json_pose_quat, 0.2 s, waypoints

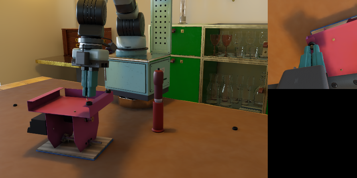R 527 198 210, 16 2 -99, 14 -99 0, 6. Camera 1062 734 417, -79 -56 -26, -57 82 -2
{"arm": {"position": [0.527, 0.198, 0.210], "rotation": [0.005, -0.995, -0.068, -0.078], "gripper": 0.006}}

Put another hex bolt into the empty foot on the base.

{"arm": {"position": [0.522, 0.197, 0.203], "rotation": [0.005, -0.995, -0.065, -0.073], "gripper": 0.000}}
